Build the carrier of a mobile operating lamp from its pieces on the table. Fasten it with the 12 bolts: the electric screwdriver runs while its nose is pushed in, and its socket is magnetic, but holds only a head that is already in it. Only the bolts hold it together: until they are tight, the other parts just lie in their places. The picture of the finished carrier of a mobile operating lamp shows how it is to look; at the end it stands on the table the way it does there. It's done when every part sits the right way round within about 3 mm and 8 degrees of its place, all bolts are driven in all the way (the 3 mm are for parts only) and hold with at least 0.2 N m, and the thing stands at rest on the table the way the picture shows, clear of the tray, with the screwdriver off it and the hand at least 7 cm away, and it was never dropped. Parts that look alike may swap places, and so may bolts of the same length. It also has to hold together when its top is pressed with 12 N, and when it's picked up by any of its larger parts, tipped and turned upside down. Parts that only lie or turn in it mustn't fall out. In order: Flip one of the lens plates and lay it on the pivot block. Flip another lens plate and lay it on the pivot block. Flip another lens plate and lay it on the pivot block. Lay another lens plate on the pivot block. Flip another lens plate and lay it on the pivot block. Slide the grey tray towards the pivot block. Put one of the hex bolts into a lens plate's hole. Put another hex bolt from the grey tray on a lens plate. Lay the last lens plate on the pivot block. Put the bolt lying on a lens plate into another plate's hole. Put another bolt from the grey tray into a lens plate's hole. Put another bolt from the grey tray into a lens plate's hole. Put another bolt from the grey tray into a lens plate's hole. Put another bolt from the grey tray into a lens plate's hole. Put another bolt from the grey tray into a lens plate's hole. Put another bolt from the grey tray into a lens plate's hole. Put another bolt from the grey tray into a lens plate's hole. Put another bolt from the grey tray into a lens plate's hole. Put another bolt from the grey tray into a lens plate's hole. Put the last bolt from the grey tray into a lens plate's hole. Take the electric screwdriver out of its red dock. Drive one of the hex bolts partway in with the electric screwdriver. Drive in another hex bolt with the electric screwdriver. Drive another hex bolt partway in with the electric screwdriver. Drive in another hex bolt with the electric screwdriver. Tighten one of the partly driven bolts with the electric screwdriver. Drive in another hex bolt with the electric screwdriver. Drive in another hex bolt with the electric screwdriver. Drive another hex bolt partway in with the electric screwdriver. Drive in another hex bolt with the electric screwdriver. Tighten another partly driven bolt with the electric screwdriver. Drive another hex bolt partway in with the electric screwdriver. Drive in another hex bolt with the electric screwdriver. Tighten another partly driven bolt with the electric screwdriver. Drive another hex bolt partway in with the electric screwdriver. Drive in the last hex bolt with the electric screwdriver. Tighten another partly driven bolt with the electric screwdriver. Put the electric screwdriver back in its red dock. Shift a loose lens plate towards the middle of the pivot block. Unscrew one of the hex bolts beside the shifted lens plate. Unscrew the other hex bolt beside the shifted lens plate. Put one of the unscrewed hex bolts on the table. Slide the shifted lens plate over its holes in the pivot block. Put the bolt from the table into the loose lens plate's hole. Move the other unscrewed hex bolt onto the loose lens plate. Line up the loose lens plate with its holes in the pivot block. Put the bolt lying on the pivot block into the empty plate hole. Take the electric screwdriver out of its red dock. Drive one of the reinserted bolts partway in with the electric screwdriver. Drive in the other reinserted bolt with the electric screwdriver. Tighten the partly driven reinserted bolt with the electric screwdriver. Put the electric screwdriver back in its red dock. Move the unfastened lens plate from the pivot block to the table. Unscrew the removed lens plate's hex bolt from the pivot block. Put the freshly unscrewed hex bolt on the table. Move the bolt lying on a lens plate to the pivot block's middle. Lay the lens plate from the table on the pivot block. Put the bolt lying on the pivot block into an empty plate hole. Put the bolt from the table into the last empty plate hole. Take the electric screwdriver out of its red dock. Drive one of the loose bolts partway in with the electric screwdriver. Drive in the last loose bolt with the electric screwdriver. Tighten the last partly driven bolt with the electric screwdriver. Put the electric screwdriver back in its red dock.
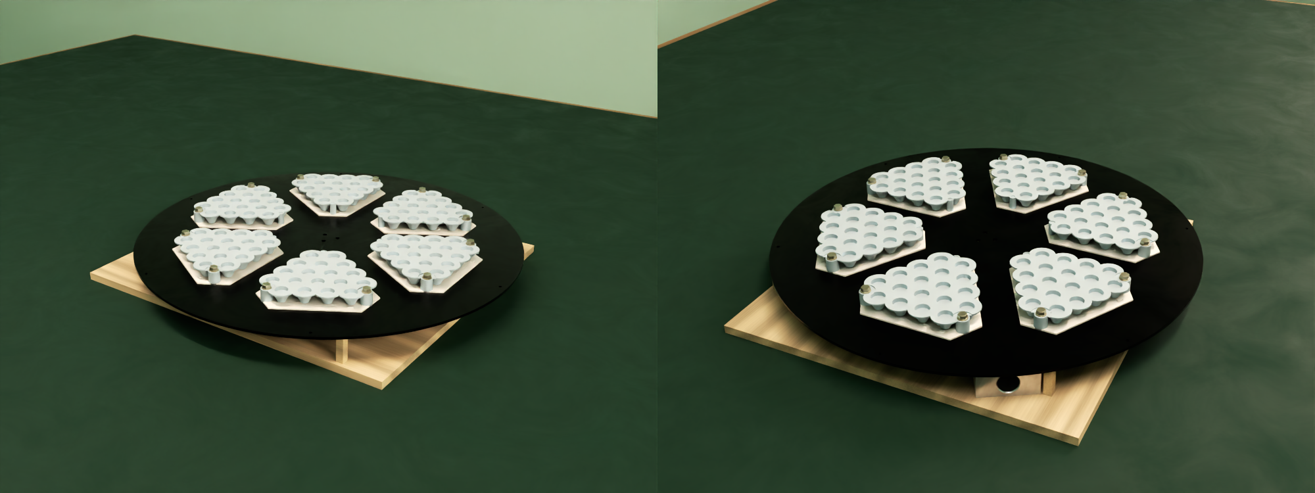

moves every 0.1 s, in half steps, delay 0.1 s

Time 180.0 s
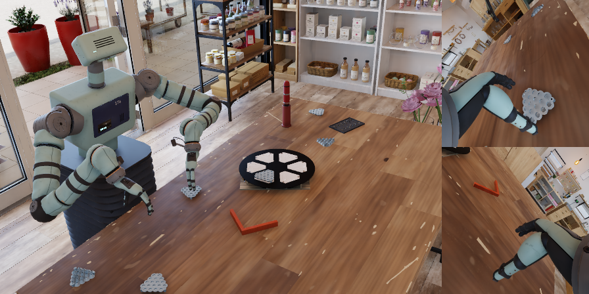C529 R417717549502600500589498454081t513489603i518589604m503590606e337718556 L455742616501600500498500600081t512511603i518411604m503410605e475706711

L490514498
hold
hold
L499496501
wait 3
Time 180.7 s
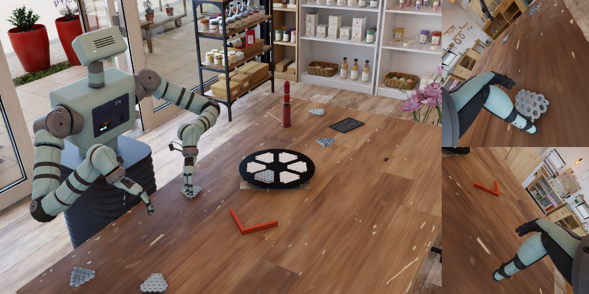C529 R417717549502600500589498454081t513489603i518589604m503590606e337718556 L454744615501600500498500600081t512511603i518411604m503410605e474708711

hold
Lt500498501i500502501m500503500
L501500501
L501504501m500502500
L501506501
L501506501
L500506500
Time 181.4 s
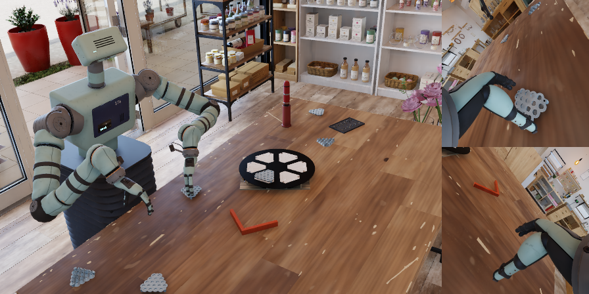C529 R417717549502600500589498454081t513489603i518589604m503590606e337718556 L454746615501600500498500600081t513509604i518413605m503413605e474709711

L500506500497500500500
L500506500
L499508501
L499508501
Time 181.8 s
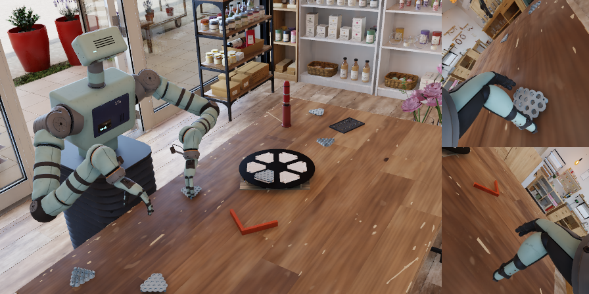C529 R417717549502600500589498454081t513489603i518589604m503590606e337718556 L455748615501600499498501600081t513509604i518413605m503413605e473710712

L499506501
L499506501
L499506501
L497506500
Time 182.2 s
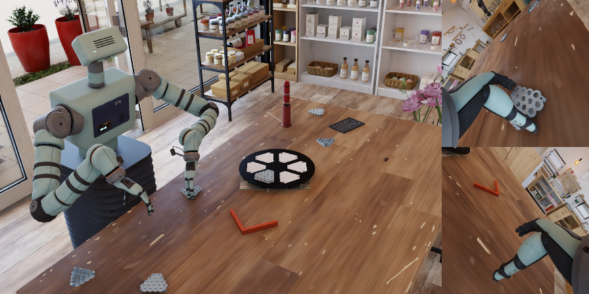C529 R417717549502600500589498454081t513489603i518589604m503590606e337718556 L455750615501600499498501600081t513509604i518413605m503413605e472711712

L497506500
L499506501
L499496501
hold
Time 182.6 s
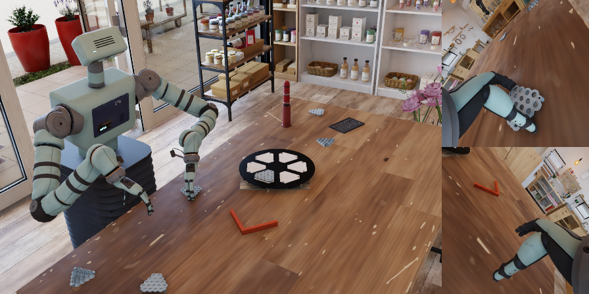C529 R417717549502600500589498454081t513489603i518589604m503590606e337718556 L454751615501600499498501600081t512509604i518413605m503413605e472712712

L501498501t501499500
hold
hold
hold
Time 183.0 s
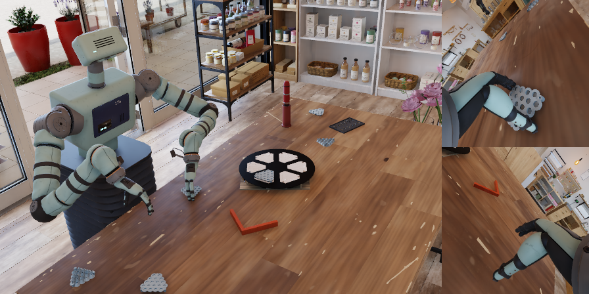C529 R417717549502600500589498454081t513489603i518589604m503590606e337718556 L455751615501600499498501600081t513509604i518413605m503413605e472712712

hold
Lt500494501i500504500m500503500
L499500501t500488501i500510500m500509500
L499502501t500485501i500513500m500513500
L499504501t500486500i500513500m500513500
Lt500499500i500500501m500512500
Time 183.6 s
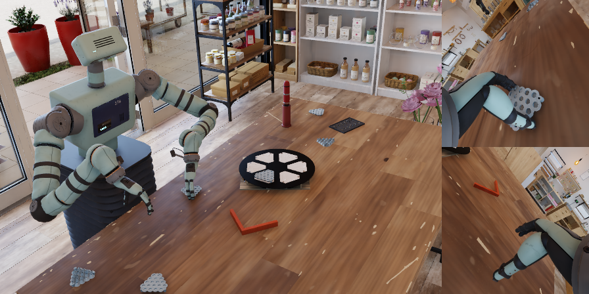C529 R416717549502600500589498454081t513489603i518589604m503590606e337718556 L454751615501600499498501600069t513504604i518422605m503421605e472712712

L500504500t500494501i500504501m500500501
Lt500492501i500506501
L500504503500498500500m500499500
Li499505500
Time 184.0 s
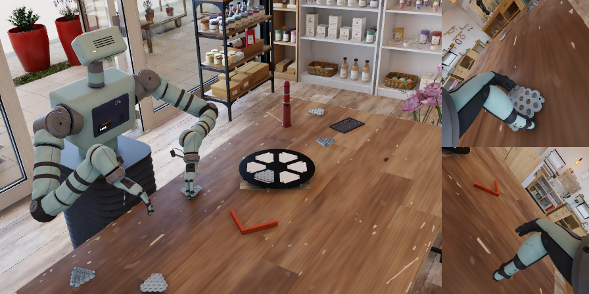C529 R417717549502600500589498454081t513489603i518589604m503590606e337718556 L454751615501600499498501600069t513504604i518422605m503422605e472712712

hold
hold
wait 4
Lt501492501i500504500
Lt501493501
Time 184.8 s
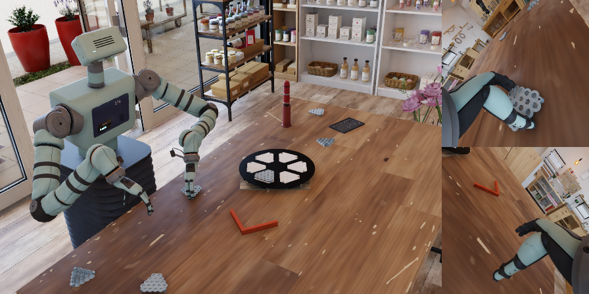C529 R417717549502600500589498454081t513489603i518589604m503590606e337718556 L454751615501600499497501600069t512504604i518422605m503422605e472712711

Li499503500
L499500501
L499496501
L500486500
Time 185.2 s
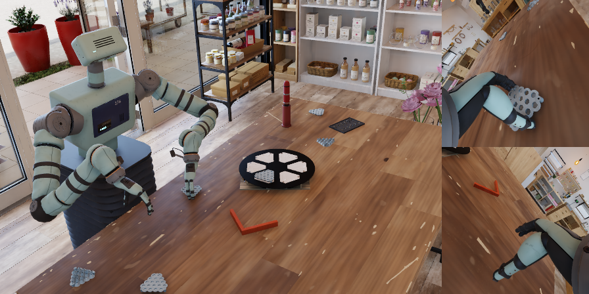C529 R417717549502600500589498454081t513489603i518589604m503590606e337718556 L454751615501600499497501600070t513504604i517422605m503421605e472712711

L500472500t501494501
L501460504500502500500m501501500
L514456511500506500500
L542462523500516500500t500495501
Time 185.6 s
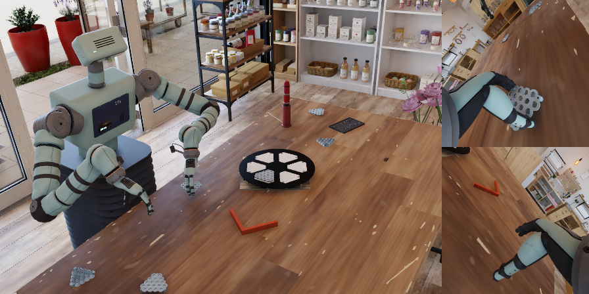C529 R417717549502600500589498454081t513489603i518589604m503590606e337718556 L456744616501600499499501600070t513503604i517422605m503421605e475707712

L568470532500524500500
L583478536500528500500
L590482541499530501500
L591486542500532500500e505476526
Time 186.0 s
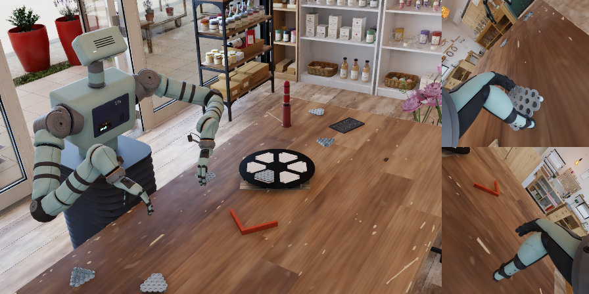C529 R417717549502600500589498454081t513489603i518589604m503590606e337718556 L473739623500600499520501598070t513504604i517422605m503421605e479696721

L590488543500532500500
L589488542500530500500
L589488539500528500500
L590490541501526499500
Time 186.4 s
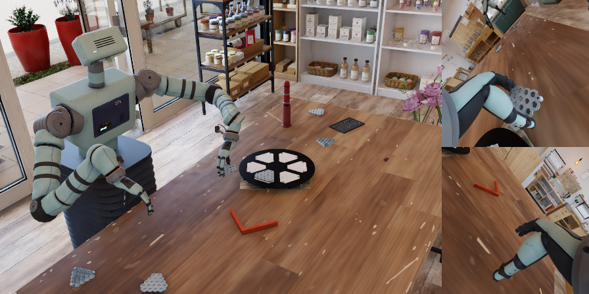C529 R417717549502600500589498454081t513489603i518589604m503590606e337718556 L493737632500600498542502591070t513504604i517422605m503421605e480693723

L591494542501524499500
L591498542501522499500
L584500538501518499500i500504501
L560500530501514499500
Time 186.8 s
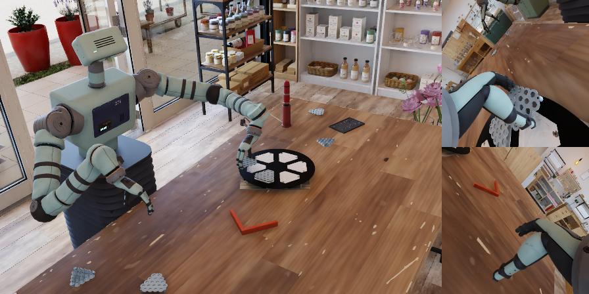C529 R417717549502600500589498454081t513489603i518589604m503590606e337718556 L513736641499600498557502582070t513503604i517421605m503421605e481691715

L535498522503510497500
L514498511t499495501
hold
hold
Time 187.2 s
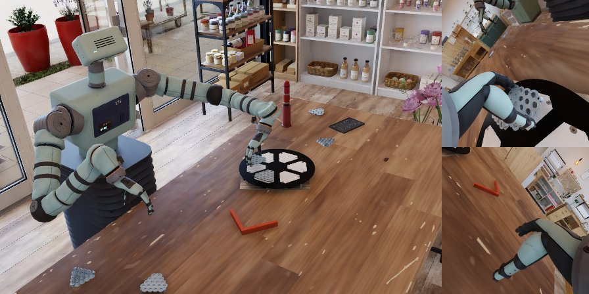C529 R417717549502600500589498454081t513489603i518589604m503590606e337718556 L518737644500600499560501580070t512504604i518422605m503421605e482690712

hold
Lt501495500
hold
hold
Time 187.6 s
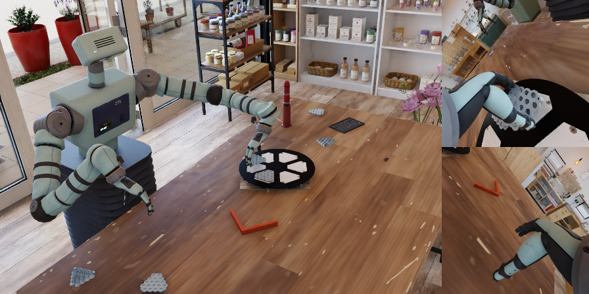C529 R417717549502600500589498454081t513489603i518589604m503590606e337718556 L518737644500600499560500580070t513503604i518421605m503421605e482690712

Lt501495501
hold
hold
Lt500495501
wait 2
L496498501
L494502503499500499500
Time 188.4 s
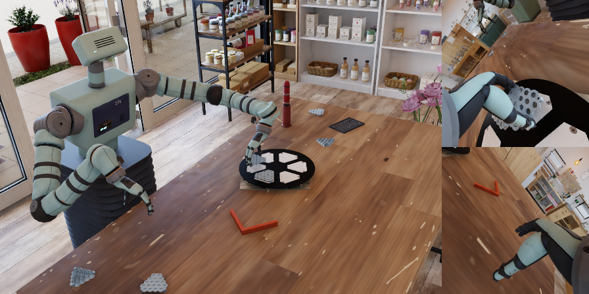C529 R417717549502600500589498454081t513489603i518589604m503590606e337718556 L518737644500600500560500580070t513503604i518421605m503421605e482691712

L494504503
L496506501499500499500
L494510500
L494510500499498499500
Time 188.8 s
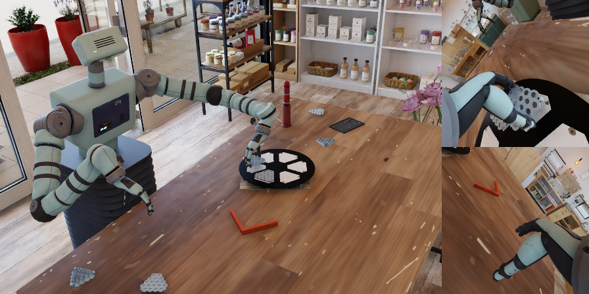C529 R417717549502600500589498454081t513489603i518589604m503590606e337718556 L518739644501600499560501580070t513503604i518421605m503421605e481692713

L493508501499498496500
L493506501
L493506501
L496506501
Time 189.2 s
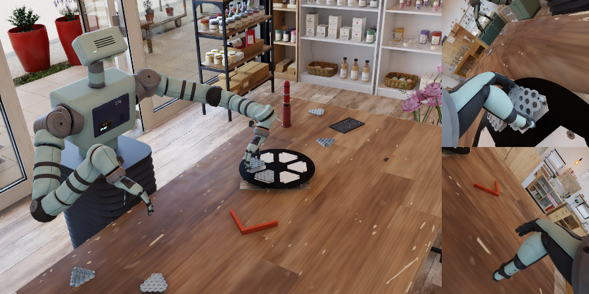C529 R417717549502600500589498454081t513489603i518589604m503590606e337718556 L517741644503600498560500580070t513503604i518421605m503421605e481693715

L499506501
L499506501
L497506500
L497506500
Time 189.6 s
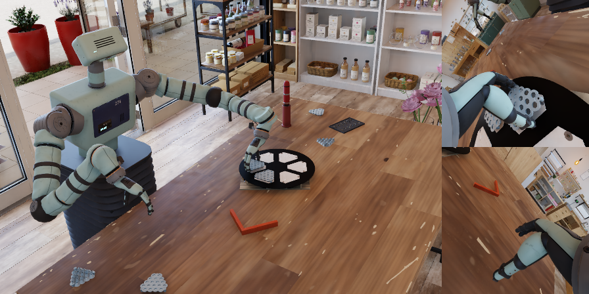C529 R417717549502600500589498454081t513489603i518589604m503590606e337718556 L517743644503600498560500580070t513503604i518421605m504421605e480695714

L499506501
L499496501
hold
hold
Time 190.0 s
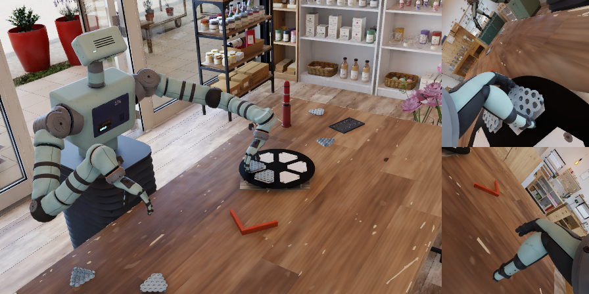C529 R417717549502600500589498454081t513489603i518589604m503590606e337718556 L517744644503600498560500580070t513504604i518422605m504421605e480695714

hold
hold
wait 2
Lt500496500i500503500
Lt500499500i500501500m500500501
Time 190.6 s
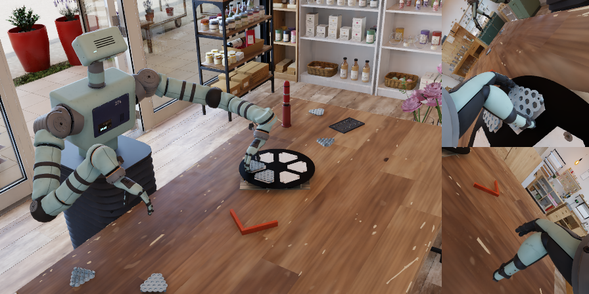C529 R417717549502600500589498454081t513489603i518589604m503590606e337718556 L517744644503600498560500580070t513504604i518422605m504421605e480695714

Lt500501500i500499500m500499500
Lt500501500i500499500m500498500
L499496501t500502500i500498500m500497499
Lt500502500i500497500m500497500
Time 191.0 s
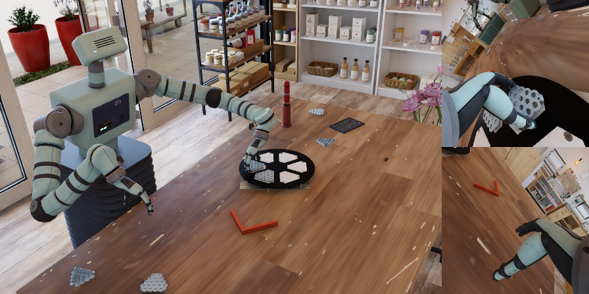C529 R417717549502600500589498454081t513489603i518589604m503590606e337718556 L517744644503600498560500580073t513505604i518420605m504420605e480695714

Lt500505500i500493500m500494500
Lt500505499i500493499m500492500
L496496501i500495499
L496494501
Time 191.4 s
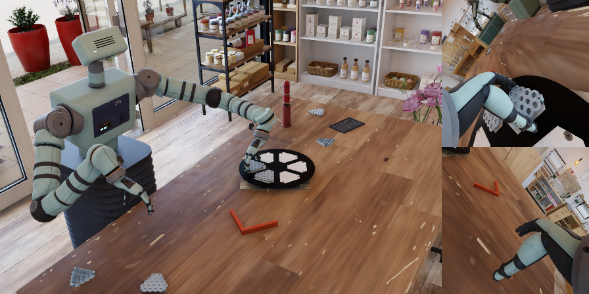C529 R417717549502600500589498454081t513489603i518589604m503590606e337718556 L517744644503600498560500580081t513510603i518413605m503412605e480695714

L496494501m500499500
L496494501i500497499
L497494500
hold
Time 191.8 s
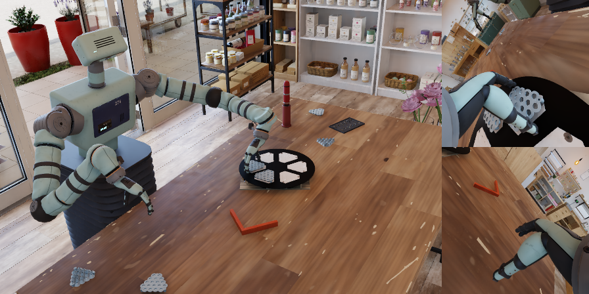C529 R417717549502600500589498454081t513489603i518589604m503590606e337718556 L516743644503600498560500580081t513511603i518413605m503410605e480694714

Lt500499500
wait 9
Lt500498501i500501500m500502500
Lt500499501
L499496501
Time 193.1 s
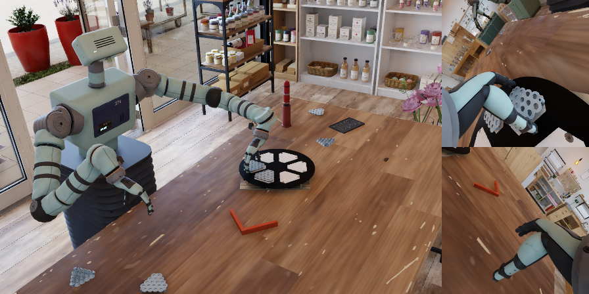C529 R417717549502600500589498454081t513489603i518589604m503590606e337718556 L516743644503600498560500580081t513510603i518413605m503411605e480694714

L500496503500502500500
hold
hold
Lt500499500i500498499m500503500
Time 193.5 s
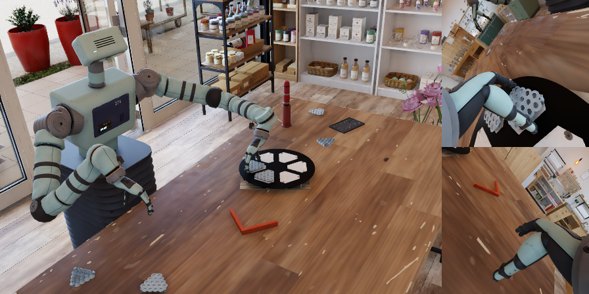C529 R417717549502600500589498454081t513489603i518589604m503590606e337718556 L517743644503600498561500580081t513509604i518416606m503412605e480694714

Lt500495501i500501500m500506501
Li500501499m500506500
Lt500493500i500500499m500506500
Lt500499500i500494498m499500500
Lt500497501i500495499m500499501
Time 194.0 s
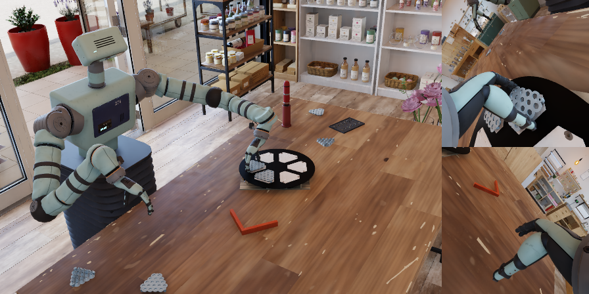C529 R417717549502600500589498454081t513489603i518589604m503590606e337718556 L517743644503600498560500580073t513504604i518420607m503419605e480694714

Lt500498501m500499500
Lt500496501i500499500m500502500
hold
Li500501500
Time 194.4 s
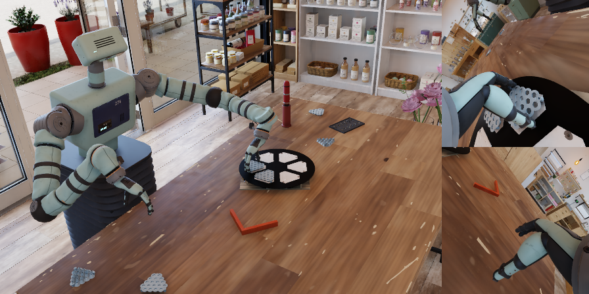C529 R417717549502600500589498454081t513489603i518589604m503590606e337718556 L517743644502600498560500580073t513503605i518416606m503418605e480694714

hold
hold
Li500498499
Lt500497500
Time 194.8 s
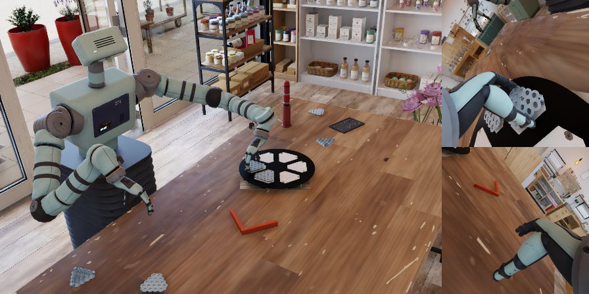C529 R417717549502600500589498454081t513489603i518589604m503590606e337718556 L517743644502600498560500580072t513503605i518418606m503418605e480694714

hold
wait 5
L501498501
hold
L503496503m501501500
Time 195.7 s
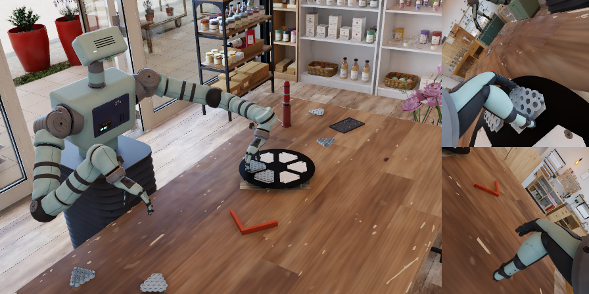C529 R417717549502600500589498454081t513489603i518589604m503590606e337718556 L517743644502600498560500580072t513503605i518418606m503418605e481694713

L504496501
hold
L500498500m500501500
hold
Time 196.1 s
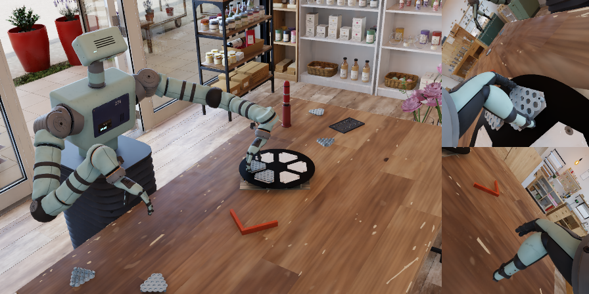C529 R417717549502600500589498454081t513489603i518589604m503590606e337718556 L518743644502600498560500580072t513503605i518418606m504418605e481694712

hold
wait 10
L496496501
L494496503
L496498504
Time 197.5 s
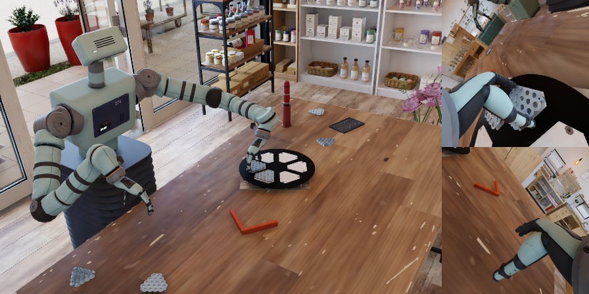C529 R417717549502600500589498454081t513489603i518589604m503590606e337718556 L518743644502600498560500580072t513503605i518418606m504418605e481694713

L496498504
hold
hold
hold
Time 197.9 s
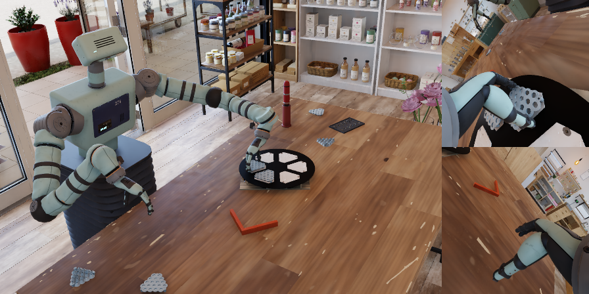C529 R417717549502600500589498454081t513489603i518589604m503590606e337718556 L518743645502600498560500580072t513503605i517418606m504418605e481694714

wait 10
L497498500499498499500m499501500
hold
hold
Lm500501500
hold
hold
hold
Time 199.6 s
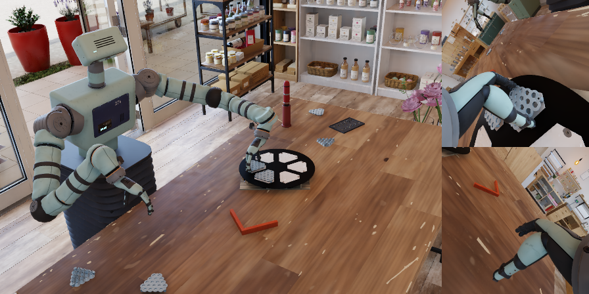C529 R417717549502600500589498454081t513489603i518589604m503590606e337718556 L517743644503600497560500580072t513503604i518417606m503419605e480694714

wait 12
Lt500498500i500499500
L499496501t500499500m500501500
Lt500501500m500499500
Lt500502500i500499500m500498500
Lt500503500m500497500
Lt500503500m500497500
L499494501t500504499i500497499m500496500
L499490501i500496499
